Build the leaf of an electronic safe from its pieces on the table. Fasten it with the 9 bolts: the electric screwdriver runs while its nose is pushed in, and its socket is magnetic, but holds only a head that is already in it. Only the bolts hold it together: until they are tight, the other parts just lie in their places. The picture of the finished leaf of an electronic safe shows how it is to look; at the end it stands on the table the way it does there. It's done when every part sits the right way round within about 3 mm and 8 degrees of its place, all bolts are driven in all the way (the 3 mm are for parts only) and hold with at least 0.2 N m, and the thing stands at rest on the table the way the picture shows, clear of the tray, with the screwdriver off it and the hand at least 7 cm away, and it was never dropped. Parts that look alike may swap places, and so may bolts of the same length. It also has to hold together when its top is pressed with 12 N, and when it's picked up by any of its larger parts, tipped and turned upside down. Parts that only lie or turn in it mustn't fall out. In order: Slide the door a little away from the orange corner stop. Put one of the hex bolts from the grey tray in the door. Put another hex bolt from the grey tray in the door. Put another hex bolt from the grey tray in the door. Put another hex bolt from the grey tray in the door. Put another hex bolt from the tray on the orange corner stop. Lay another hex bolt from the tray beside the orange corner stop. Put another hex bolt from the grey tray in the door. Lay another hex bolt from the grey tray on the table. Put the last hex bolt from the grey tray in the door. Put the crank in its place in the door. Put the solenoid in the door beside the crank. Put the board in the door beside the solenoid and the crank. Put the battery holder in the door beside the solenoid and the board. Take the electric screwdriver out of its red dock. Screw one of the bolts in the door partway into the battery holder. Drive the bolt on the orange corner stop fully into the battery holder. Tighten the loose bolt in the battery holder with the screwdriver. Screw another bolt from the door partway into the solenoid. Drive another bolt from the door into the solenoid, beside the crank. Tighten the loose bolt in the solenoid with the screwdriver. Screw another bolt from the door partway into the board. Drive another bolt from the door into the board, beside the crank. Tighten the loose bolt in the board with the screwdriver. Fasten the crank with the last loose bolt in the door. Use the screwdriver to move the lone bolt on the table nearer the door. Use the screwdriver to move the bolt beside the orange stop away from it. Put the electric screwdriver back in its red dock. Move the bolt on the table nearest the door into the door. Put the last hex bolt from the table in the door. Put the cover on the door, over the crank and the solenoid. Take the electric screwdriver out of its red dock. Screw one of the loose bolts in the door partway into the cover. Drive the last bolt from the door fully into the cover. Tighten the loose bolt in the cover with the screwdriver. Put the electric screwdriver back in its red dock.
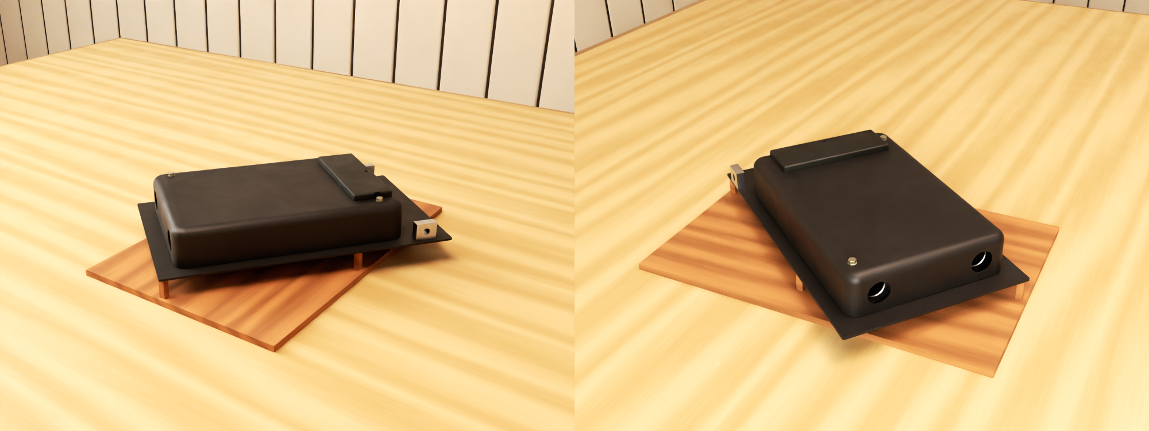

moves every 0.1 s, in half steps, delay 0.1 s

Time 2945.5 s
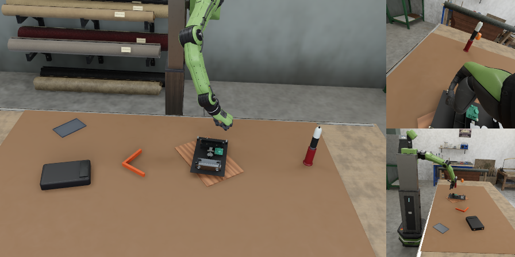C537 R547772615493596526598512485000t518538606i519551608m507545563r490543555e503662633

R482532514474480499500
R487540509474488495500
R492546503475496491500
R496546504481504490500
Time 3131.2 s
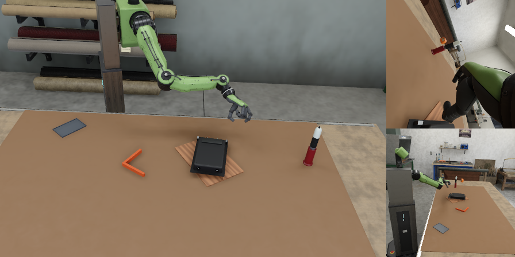C537 R569763618497579439589475463035t515513611i515581612m506543574r490541566e473729653

R534474526482466507500
R534474528482466505500
R532472527481468505500
R531470529479468504500
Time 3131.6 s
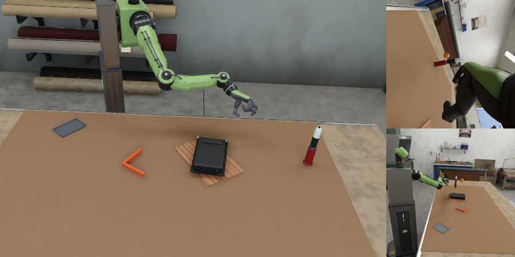C537 R577757623510570429597477491035t515513611i515581612m506543574r490541566e474728653

R530470531479468504500
R528470530477468503500
R528468532475468502500
R527466534475470502500
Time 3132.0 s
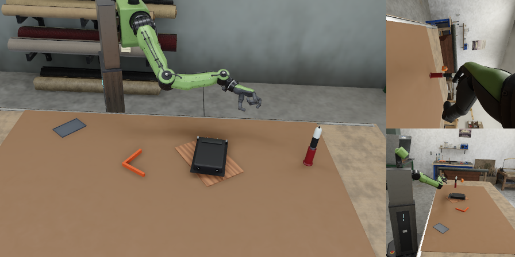C537 R583751628524560423597480514035t515513611i515581612m506543574r490541566e474728653

R526466535476470500500
R524466535474472500500
R522464534472472499500
R521464531473472497500
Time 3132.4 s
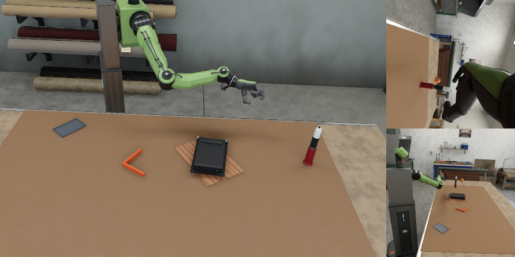C537 R589742636542543420591486540035t515513611i515581612m506543574r490541566e475728653

R521466533471472496500
R519464537471474496500
R517460540471476496500
R515458540470476493500
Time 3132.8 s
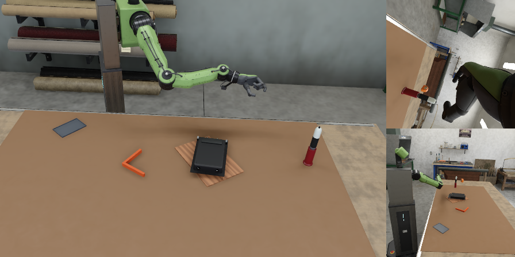C537 R594735642556528422582493556035t515513611i515581612m506543574r490541566e475727653

R514458539470476493500
R510456537471478492500
R507466529477484492500
R504482515
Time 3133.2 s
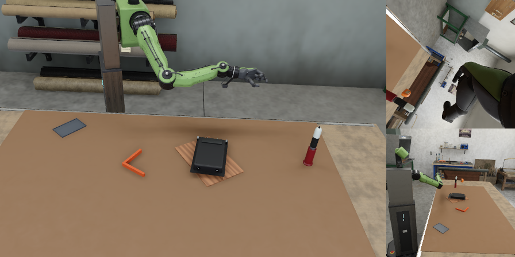C537 R597725651570507429571503570035t515513611i515581612m506543574r490541566e475727652

hold
R500500500500500500500
hold
hold
B500500498
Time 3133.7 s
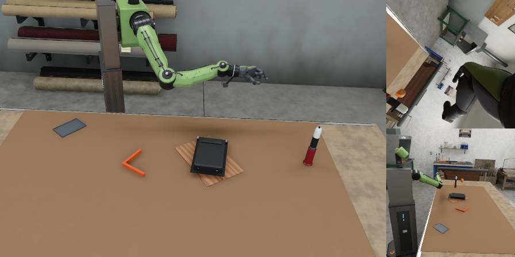C537 R597724652570506429571504571035t515513611i515581612m506543574r490541566e475727652

R496500489 B500500489
R486496463501504503500 B500500472
R473492430501510507500 B500500453
R465492411503514510500 B500500439
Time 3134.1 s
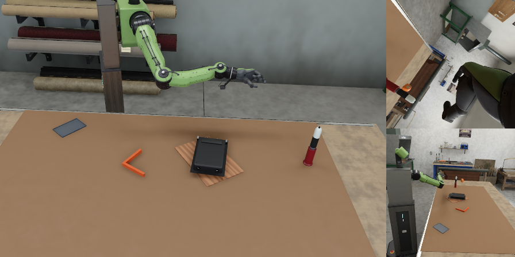C537 R590724638565507425575505566035t515513611i515581612m506543574r490541566e470724648

R466494418503516510500 B500500433
R474496448502512507500 B500500436
R489498485 B500500445
R509500518498496498500 B500500459
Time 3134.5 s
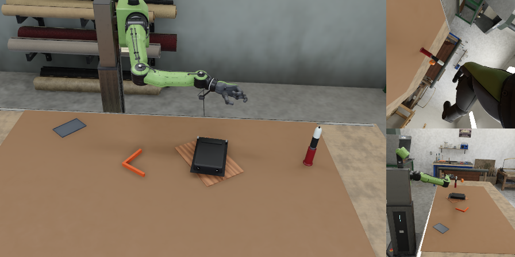C537 R554723590540512409591508541035t515513611i515581612m506543574r490541566e440709630

R529504547497490495500 B500500477
R547506569495486491500
R555506577495486491500
R547504562497490494500
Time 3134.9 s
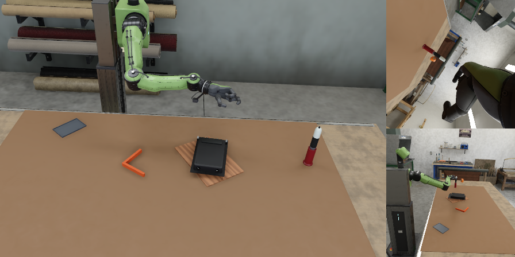C537 R554724594544508410590505544035t515513611i515581612m506543574r490541566e438717632

R528502536498494496500
R510500513
hold
hold
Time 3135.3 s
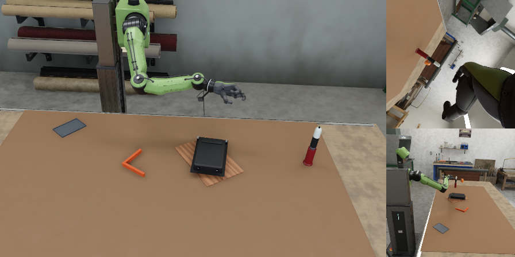C537 R560724602547506412588503548035t515513611i515581612m506543574r490541566e443727637

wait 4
E510491
E536471
E569444
E598422
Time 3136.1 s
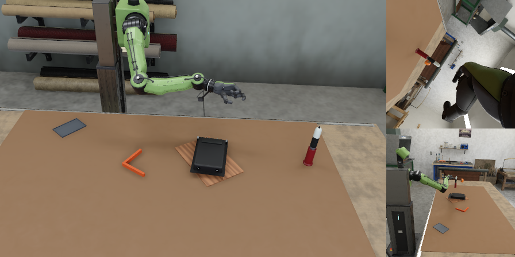C537 R560724601547506412588503548035t515513611i515581612m506543574r490541566e443727637

E609413
E598421
E568445
hold
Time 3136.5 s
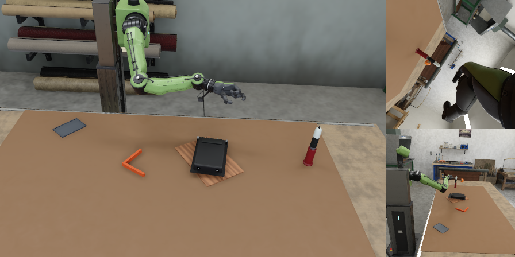C537 R560724601547506412588503548035t515513611i515581612m506543574r490541566e443727637

hold
hold
hold
hold
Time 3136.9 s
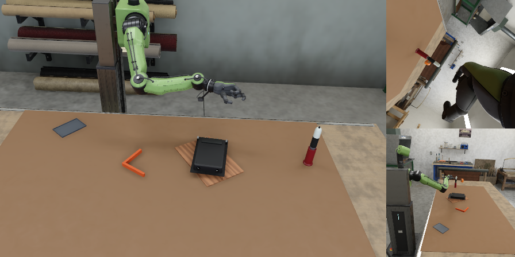C537 R560724601547506412588503548035t515513611i515581612m506543574r490541566e443727637

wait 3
B505500500
B513500500
B524500500
B535500499
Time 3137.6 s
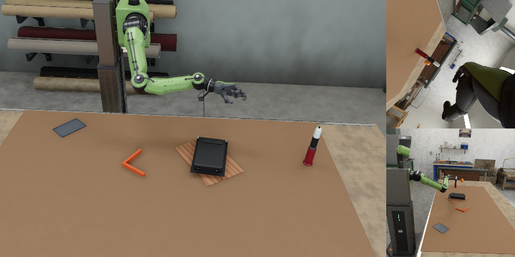C537 R561724601547506412588503548035t515513611i515581612m506543574r490541566e446727637

B545500499
R503502500 B553500499
R501500498 B560500499
B565500498
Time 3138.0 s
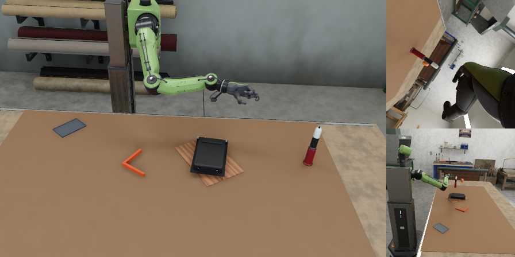C537 R582724601547506412588503547035t515513611i515581612m506543574r490541566e469726637

R501502498 B569500498
B571500498
B572500498
B570500498
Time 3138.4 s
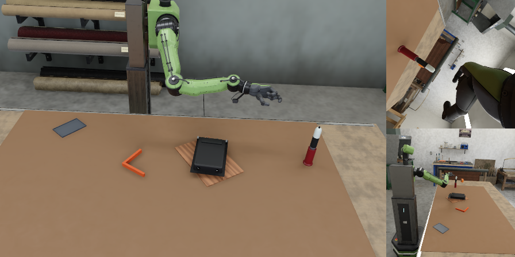C537 R606724601547506412588503547035t515513611i515581612m506543574r490541566e490726637

B567500499
R499498502 B562500499
B556500499
B548500499
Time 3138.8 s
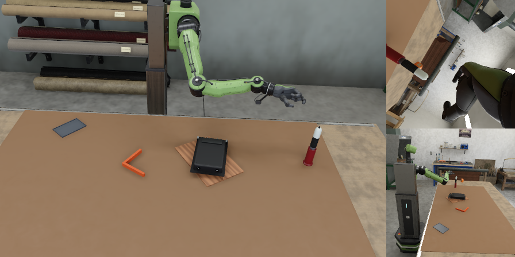C537 R634725600546506412588503547035t515513611i515581612m506543574r490541566e517726637

B539500499
B529500499
R497496500 B519500500
R497496503
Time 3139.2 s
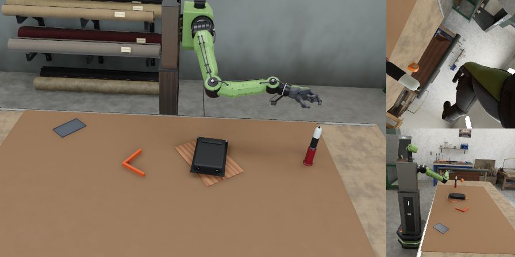C537 R650725600546506412588504546035t515513611i515581612m506543574r490541566e534726637

hold
hold
hold
hold
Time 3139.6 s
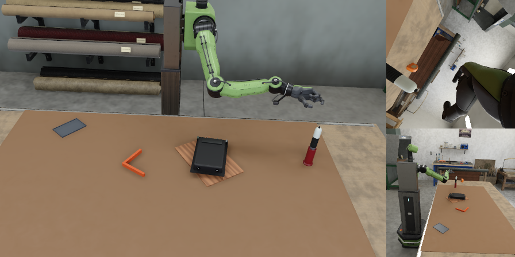C537 R652724600546506412588503546035t515513611i515581612m506543574r490541566e536727638

hold
hold
hold
hold
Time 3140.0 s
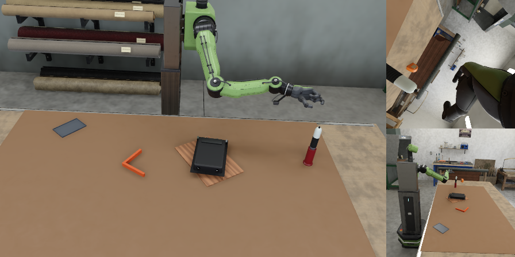C537 R652724601546506412588503547035t515513611i515581612m506543574r490541566e536727638

hold
hold
hold
hold
hold
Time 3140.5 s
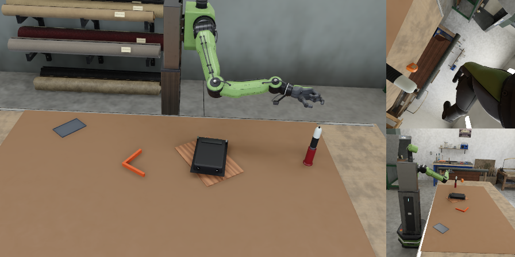C537 R652724601546506412588503547035t515513611i515581612m506543574r490541566e536727638

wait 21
R500500500
R500510500
R500526500e500526500
R499542502e500546500
R500554503e500560497
R500558500e500564497
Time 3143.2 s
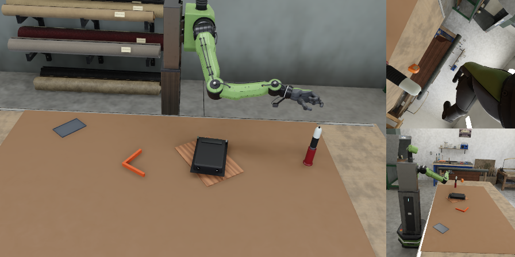C537 R652729601546507412588504547035t515513611i515581612m506543574r490541566e536731638

R500562500e500568497
R499558502e498568496
R499550502e498564493
R497538500e498552493
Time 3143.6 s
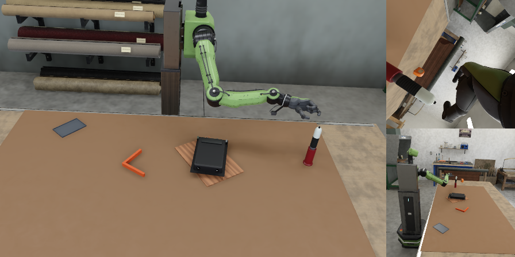C537 R652742601547507412588504547035t515513611i515581612m506543574r490541566e536742639

R497522500e498536493
hold
hold
hold
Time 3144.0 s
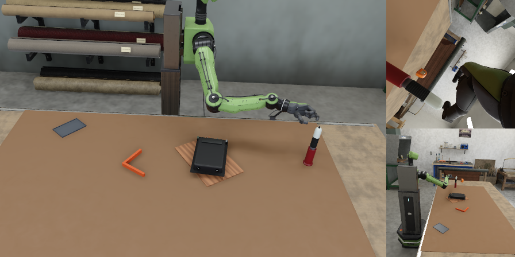C537 R652747601546506412588503547035t515513611i515581612m506543574r490541566e536749638

hold
hold
hold
Ri500501502m500500501
Rt501495507i500507509m499502514r500499506
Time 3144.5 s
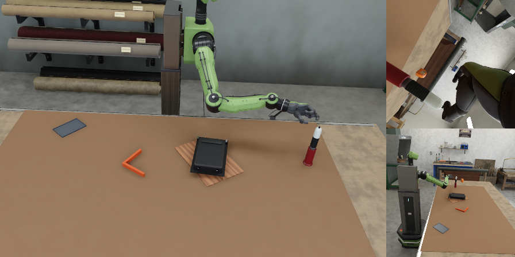C537 R652747601546506412588503547035t515513611i515581612m506543574r490541566e536749638

Rt502487512i503516513m498516536r499502528
Rt500480510i504520508m498547546r497531552
Rt500482504i505511503m499558533r496559547
Rt499489500i503503501m500538514r498556524
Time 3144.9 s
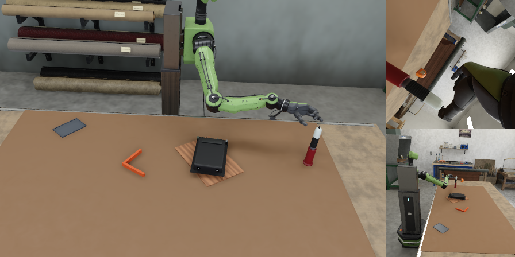C537 R652747601546506412588503547086t516493624i519603624m504585624r487569620e536749638

Ri502503500m500519501r500536502
Rt499498500m500508500r501516498
Rm500506499
hold
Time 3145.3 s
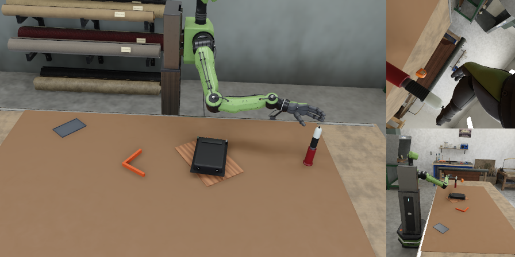C537 R652747601546506412588503547096t515488623i521606624m504605626r487606622e536749638

R500510503500496500500
R503526505500492500500
R506536508500490500500
R509540508500490500500
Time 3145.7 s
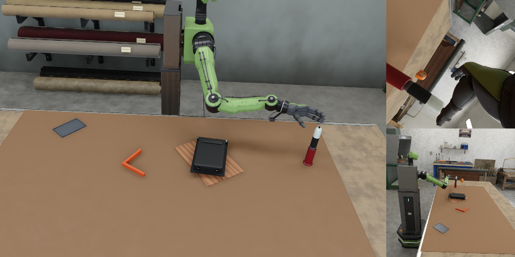C537 R653750601549506413587503550096t515488623i521606624m504606625r488607622e535750638

R508538506498492499500
R505534504500492500500
R500522503
R499508502500498500500
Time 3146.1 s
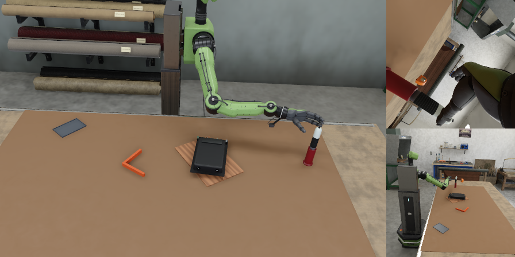C537 R654758602554506416584503555096t515488623i521606624m504606625r488607622e536754640

hold
hold
R500500500
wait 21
R503500487498504499500
R508500465498510499500
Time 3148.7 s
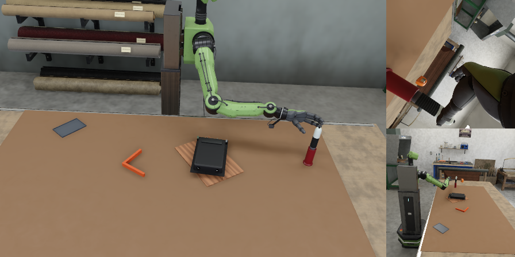C537 R654758602555506416584503555096t515488623i521606624m504606625r488607622e535754640

R513500443498516499500
R513502430500520500500
R512500425500522500500
R509500425500520500500
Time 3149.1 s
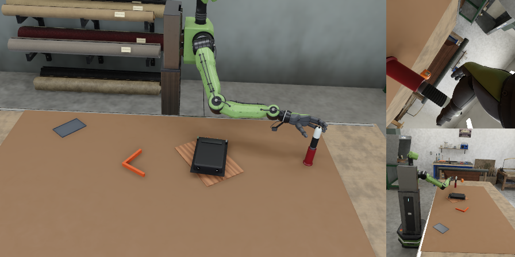C537 R656759592546505412588503546096t515488623i521606624m504606625r488607622e542755643

R512500432500518500500
R514500442500516500500
R514500452500512500500
R510498462500510500500
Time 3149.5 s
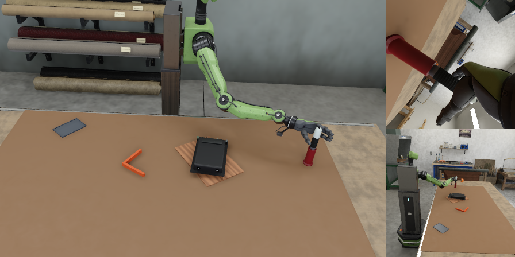C537 R658759576533505406594503534096t515488623i521606624m504606625r488607622e555753647

R506498477
R503498490500504500500
hold
hold
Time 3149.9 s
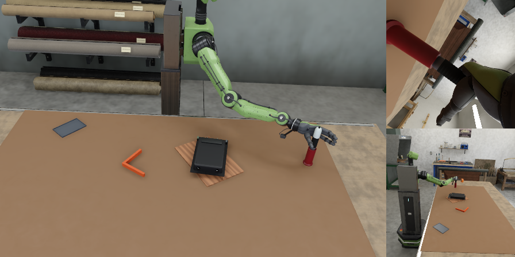C537 R659759572530506405595503530096t515488623i521606624m504606625r488607622e559751648

hold
hold
Rt501504501i500491503m500498500
Rt507519504i500460499m500481498r500491502
Rt514550498i499436475m501443478r501453493
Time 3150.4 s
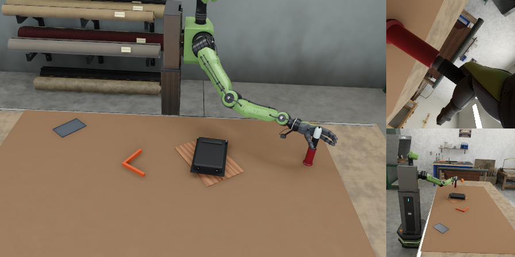C537 R659759572530506405595503530096t516491624i521599626m504604625r488607622e559751648

Rt516565484i499448444m501439451r502433465
Rt511554477i499479445m500461448r502447441
Rt505527483i500503468m500490467r502479450
Rt502509492i501503491m501500485r501498476
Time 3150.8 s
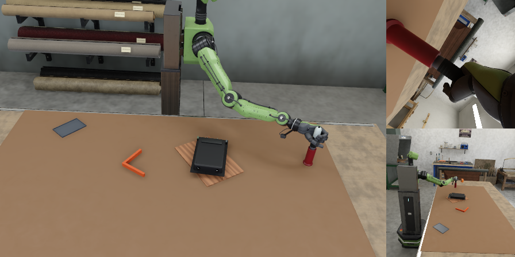C537 R659759572530506405595503530000t533557610i520538573m505540575r490536576e559751648

Rt500503495i500503493m500501490
R502500501500500500500t500505494i501503492m500502490r500501492
Rt500504497i500504492m500502490r500502491
R500494500t500501500i501505491m500504490r500503491
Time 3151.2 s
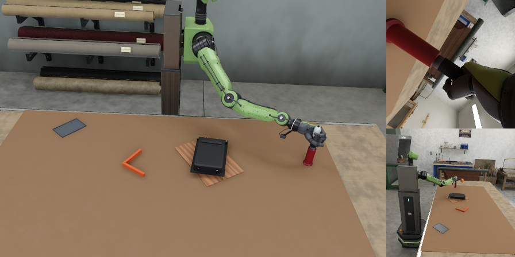C537 R659759572530505405595503530000t534562603i520537570m505538571r490534567e559751648

R499486502500502500500t500502499i501506491m500504490r500504491
R497472500500504500500i501506490m500505489r500504490
R494456501i501507490r499505490
R493444502501506498500i501508490m500506488r499506489
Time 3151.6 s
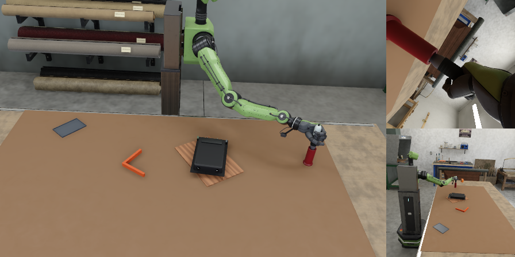C537 R659755572529505404596504529000t535562603i520537569m505537570r491533564e559750648

R494436501503508500500
R497426500502510501500i500509490m501507488r499507489
R499420502500510500500m501508487r499508489
R497418503500510500500
